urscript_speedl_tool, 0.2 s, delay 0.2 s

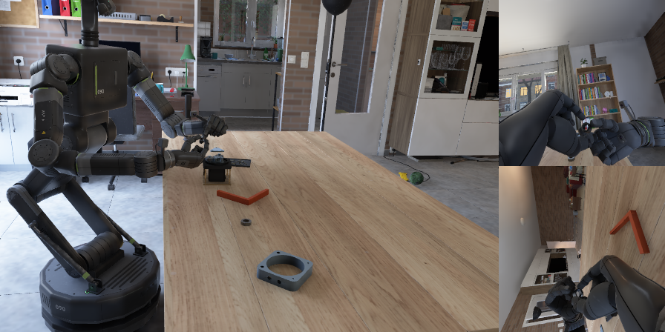R -143 351 1347, 30 -43 85, 89 46 -8, 5, tips 15 32 124, 15 61 126, 7 44 67, -10 41 59, -21 40 54. L -138 341 1368, -27 40 -87, -37 80 48, 15, tips 15 -26 125, 15 -68 126, 6 -43 74, -10 -40 66, -22 -39 59. Base. Camera 536, 2 31 95, 100 -5 0

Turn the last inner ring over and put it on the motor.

speedl(in_tool([0.000, 0.000, 0.000, 0.00, 0.00, 0.00]), a=5) # right
rq_move(255) # right
set_thumb([0.000, 0.000, 0.000]) # right
set_index([0.000, 0.000, 0.000]) # right
set_middle([0.000, 0.000, 0.000]) # right
set_ring([0.000, 0.000, 0.000]) # right
set_little([0.000, 0.000, 0.000]) # right
speedl(in_tool([0.002, 0.001, 0.006, 0.00, 0.00, 0.00]), a=5) # left
rq_move(213) # left
set_thumb([0.000, 0.000, 0.000]) # left
set_index([0.000, 0.000, 0.000]) # left
set_middle([0.000, 0.000, 0.000]) # left
set_ring([0.000, 0.000, 0.000]) # left
set_little([0.000, 0.000, 0.000]) # left
set_base([0.000, 0.000, 0.00])
